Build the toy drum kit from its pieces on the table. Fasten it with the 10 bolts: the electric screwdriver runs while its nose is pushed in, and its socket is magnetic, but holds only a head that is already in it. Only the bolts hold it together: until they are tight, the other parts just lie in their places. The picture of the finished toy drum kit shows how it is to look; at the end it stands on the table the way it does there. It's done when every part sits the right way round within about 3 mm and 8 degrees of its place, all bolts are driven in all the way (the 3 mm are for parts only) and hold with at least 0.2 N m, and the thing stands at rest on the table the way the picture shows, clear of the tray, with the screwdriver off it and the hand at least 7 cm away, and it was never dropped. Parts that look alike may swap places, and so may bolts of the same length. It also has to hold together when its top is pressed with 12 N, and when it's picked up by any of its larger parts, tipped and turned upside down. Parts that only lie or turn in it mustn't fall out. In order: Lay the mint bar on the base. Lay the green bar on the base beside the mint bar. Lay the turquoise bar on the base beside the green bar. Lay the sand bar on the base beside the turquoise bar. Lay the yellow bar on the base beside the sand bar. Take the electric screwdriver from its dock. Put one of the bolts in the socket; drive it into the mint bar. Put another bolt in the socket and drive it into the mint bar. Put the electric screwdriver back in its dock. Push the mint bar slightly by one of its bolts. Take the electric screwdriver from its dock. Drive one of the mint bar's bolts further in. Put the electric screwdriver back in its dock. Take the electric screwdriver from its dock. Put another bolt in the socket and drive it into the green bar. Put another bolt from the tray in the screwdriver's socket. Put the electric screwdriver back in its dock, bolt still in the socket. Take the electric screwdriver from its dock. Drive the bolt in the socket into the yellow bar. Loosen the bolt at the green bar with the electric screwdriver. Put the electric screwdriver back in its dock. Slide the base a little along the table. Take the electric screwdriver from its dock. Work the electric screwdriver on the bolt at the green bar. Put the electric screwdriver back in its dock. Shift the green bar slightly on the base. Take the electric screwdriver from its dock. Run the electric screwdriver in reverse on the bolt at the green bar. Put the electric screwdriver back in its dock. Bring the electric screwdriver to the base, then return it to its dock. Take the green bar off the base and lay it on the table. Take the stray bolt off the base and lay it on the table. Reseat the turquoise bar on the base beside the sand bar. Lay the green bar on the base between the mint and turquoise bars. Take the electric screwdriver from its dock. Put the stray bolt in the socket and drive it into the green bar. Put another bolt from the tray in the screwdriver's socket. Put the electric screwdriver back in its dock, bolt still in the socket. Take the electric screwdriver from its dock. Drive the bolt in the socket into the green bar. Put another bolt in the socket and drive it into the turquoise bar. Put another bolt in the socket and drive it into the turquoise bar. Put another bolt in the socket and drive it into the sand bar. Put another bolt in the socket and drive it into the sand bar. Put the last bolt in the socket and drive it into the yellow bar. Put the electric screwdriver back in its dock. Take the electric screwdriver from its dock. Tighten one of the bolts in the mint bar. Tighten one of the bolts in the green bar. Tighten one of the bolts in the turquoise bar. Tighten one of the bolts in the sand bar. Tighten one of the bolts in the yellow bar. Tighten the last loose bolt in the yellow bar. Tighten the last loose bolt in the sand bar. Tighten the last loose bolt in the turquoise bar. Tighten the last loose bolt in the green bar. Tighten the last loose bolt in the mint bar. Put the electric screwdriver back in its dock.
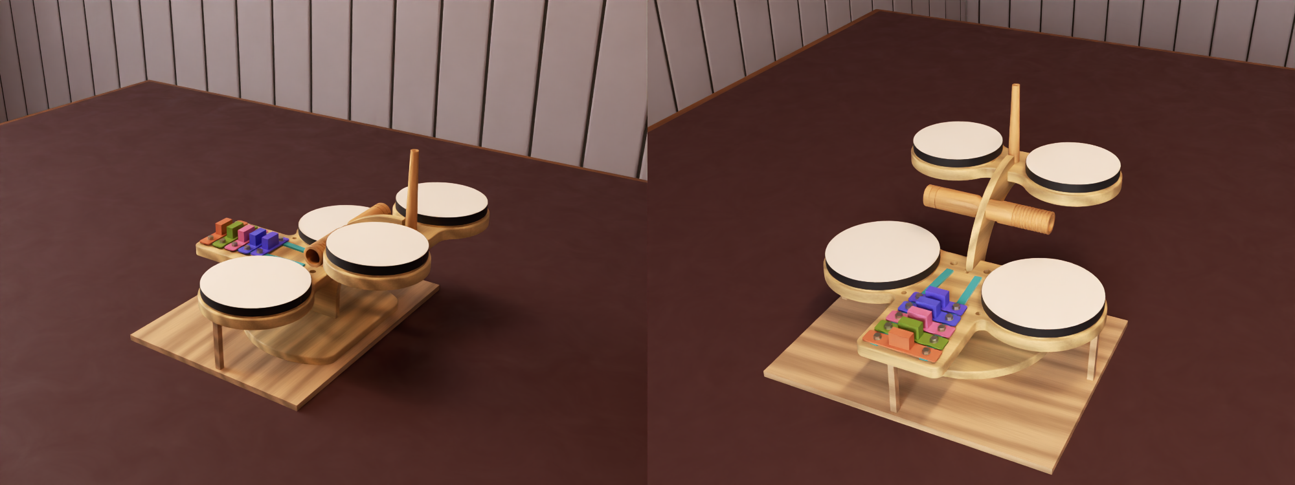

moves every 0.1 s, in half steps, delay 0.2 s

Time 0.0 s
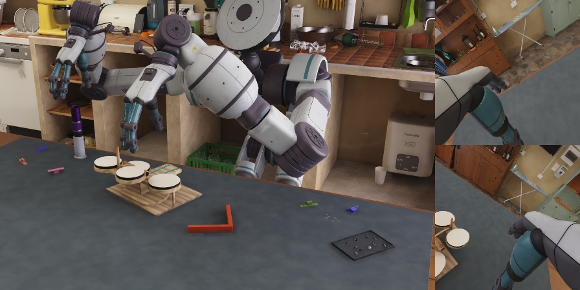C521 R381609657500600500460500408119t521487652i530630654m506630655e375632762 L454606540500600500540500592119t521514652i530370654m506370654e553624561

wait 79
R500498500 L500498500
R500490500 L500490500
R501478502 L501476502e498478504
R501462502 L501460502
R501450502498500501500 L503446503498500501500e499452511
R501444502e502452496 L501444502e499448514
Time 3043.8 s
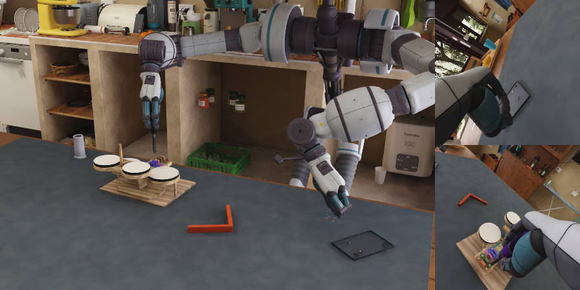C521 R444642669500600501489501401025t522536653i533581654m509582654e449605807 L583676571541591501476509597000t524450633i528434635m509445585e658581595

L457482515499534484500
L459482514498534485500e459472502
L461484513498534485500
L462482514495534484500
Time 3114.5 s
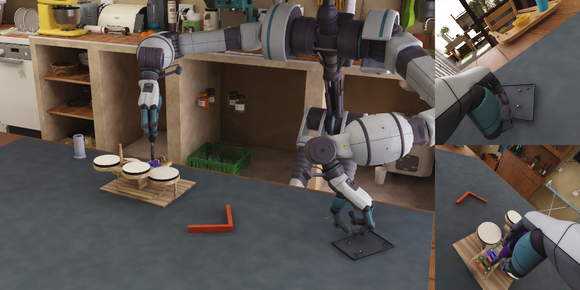C521 R442648665500600501489501401025t522536653i534581655m509582654e448601804 L594689563500600496413502550000t524455633i527428636m508446593e678612602

R500500500
hold
hold
R500498500
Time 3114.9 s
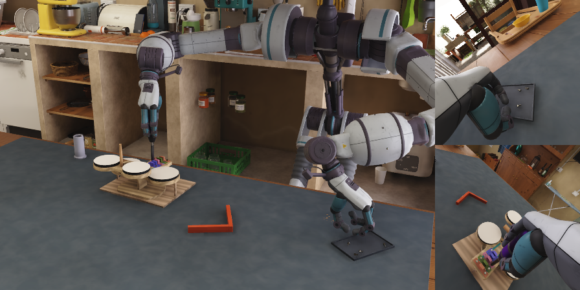C521 R442648665500600501489501401025t522536653i534581655m509582654e448601804 L594689563500600496413502550000t524455633i527428636m508446593e678612602

hold
hold
hold
R500498500500498500500
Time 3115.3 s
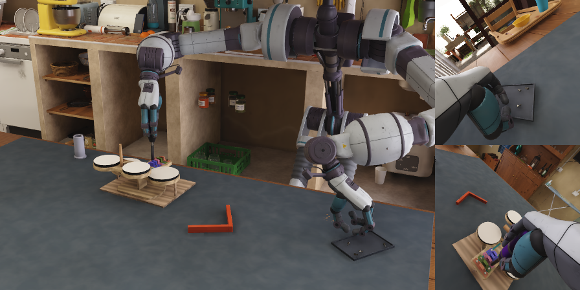C521 R442648665500600501489501401025t522536653i534581655m509582654e448601804 L594689563500600496413502550000t524455633i527428636m508446593e678612602

hold
hold
hold
hold
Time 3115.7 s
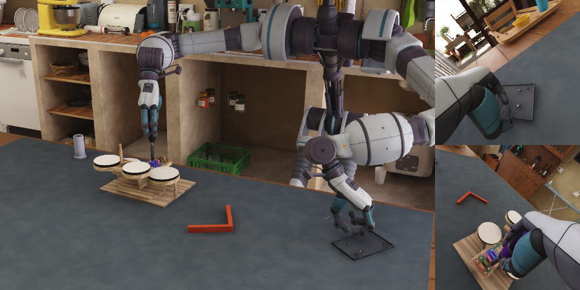C521 R442648665500600501490501401025t522536653i534581655m509582654e448602804 L594689563500600496413502550000t524455633i527428636m508446593e678612602

hold
hold
hold
hold
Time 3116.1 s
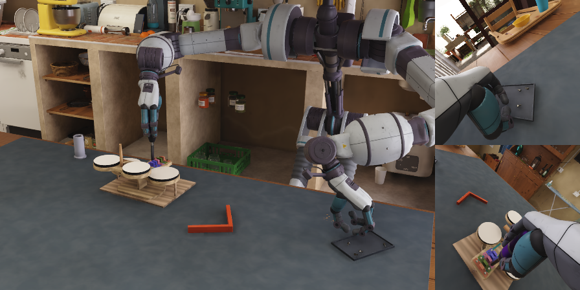C521 R442648665500600501490501401025t522536653i534581655m509582654e448602804 L594689563500600496413502550000t524455633i527428636m508446593e678612602

hold
hold
hold
hold
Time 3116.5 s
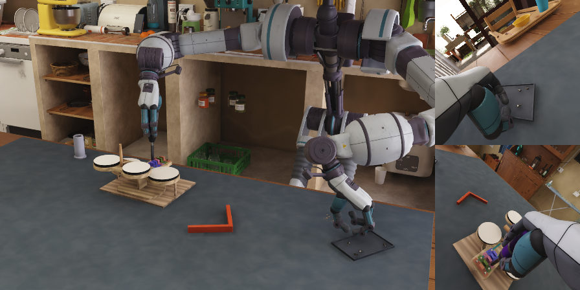C521 R442648665500600501490501401025t522536653i534581655m509582654e448602804 L594689563500600496413502550000t524455633i527428636m508446593e678612602

hold
R500500500
hold
R502498499
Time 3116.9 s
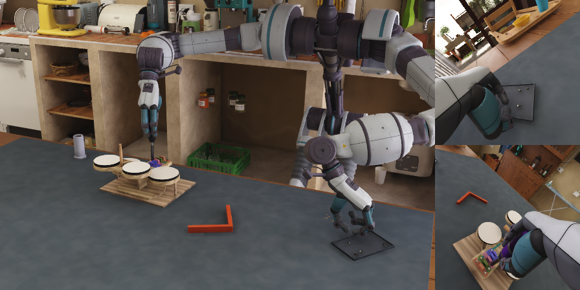C521 R442648665500600501490501401025t522536653i534581655m509582654e448602804 L594689563500600496413502550000t524455633i527428636m508446593e678612602

hold
R503498501
R502498503
hold
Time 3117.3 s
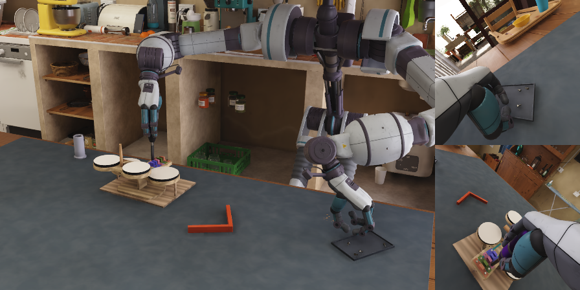C521 R443648665500600501490501401025t522536653i534581655m509582654e448602804 L594689563500600496413502550000t524455633i527428636m508446593e678612602

R499498503
R498498504
R497500502
R497500499
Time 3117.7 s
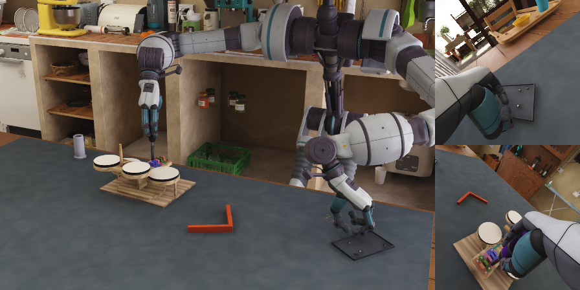C521 R443648666500600501490501401025t522536653i534581655m509582654e448600805 L594689563500600496413502550000t524455633i527428636m508446593e678612602

R496498498
R498498497
hold
R503498498
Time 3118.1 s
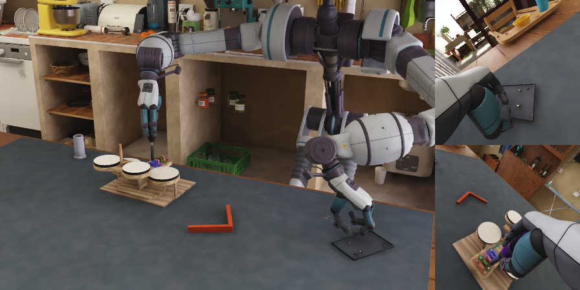C521 R442648665500600501490501401025t522536653i534581655m509582654e448602804 L594689563500600496413502550000t524455633i527428636m508446593e678612602

hold
R503500501
hold
R501498502
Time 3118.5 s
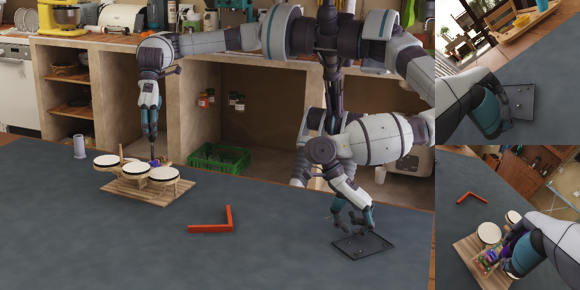C521 R442648665500600501490501401025t522536653i534581655m509582654e448602804 L594689563500600496413502550000t524455633i527428636m508446593e678612602

hold
hold
hold
hold
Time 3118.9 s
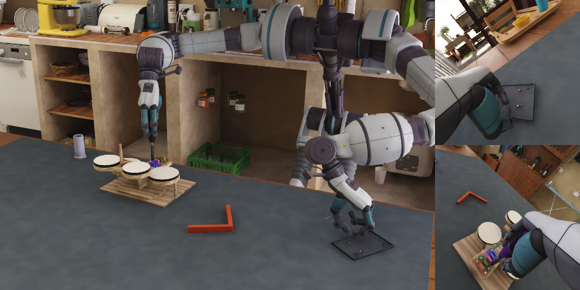C521 R442648665500600501490501401025t522536653i534581655m509582654e448601804 L594689563500600496413502550000t524455633i527428636m508446593e678612602

hold
hold
hold
hold
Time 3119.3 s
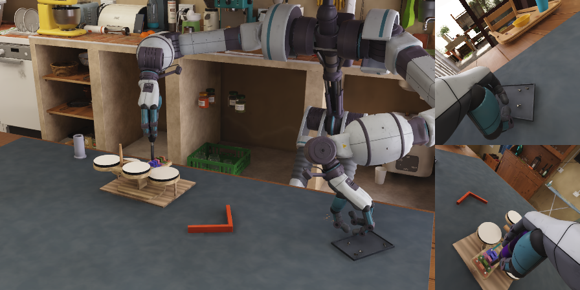C521 R442648665500600501490501401025t522536653i534581655m509582654e448601804 L594689563500600496413502550000t524455633i527428636m508446593e678612602

hold
hold
hold
hold
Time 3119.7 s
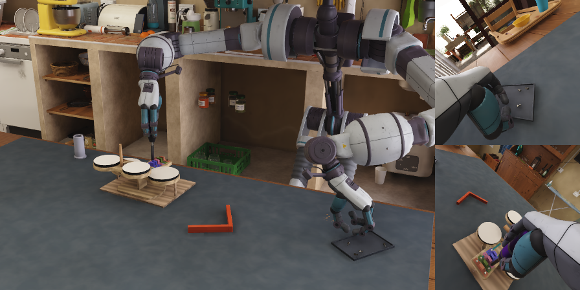C521 R442648665500600501490501401025t522536653i534581655m509582654e448601804 L594689563500600496413502550000t524455633i527428636m508446593e678612602

hold
hold
hold
R501500502
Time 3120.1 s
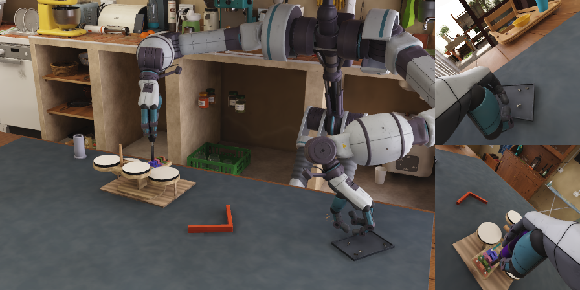C521 R442648665500600501490501401025t522536653i534581655m509582654e448601804 L594689563500600496413502550000t524455633i527428636m508446593e678612602

hold
R499498503
R497498502
R497498499
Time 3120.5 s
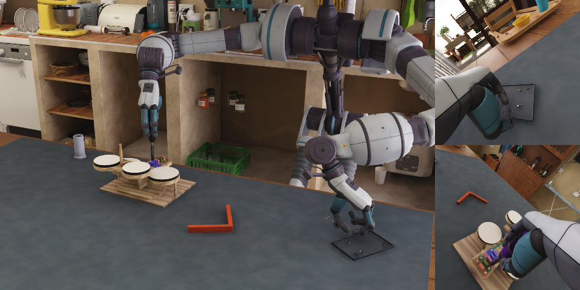C521 R443648666500600501490501401025t522536653i534581655m509582654e448601805 L594689563500600496413502550000t524455633i527428636m508446593e678612602

R499498498
R501498497
R501498497
R502498496
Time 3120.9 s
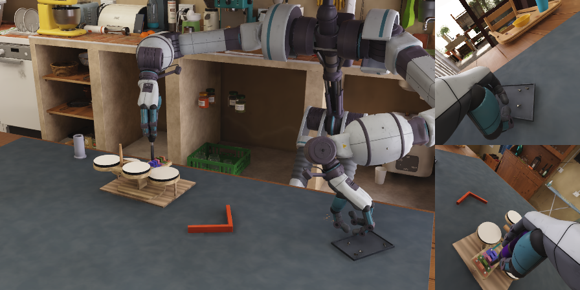C521 R442648665500600501490501401025t522536653i534581655m509582654e448602804 L594689563500600496413502550000t524455633i527428636m508446593e678612602

R503500498
R504498500
R504498502
R502498503
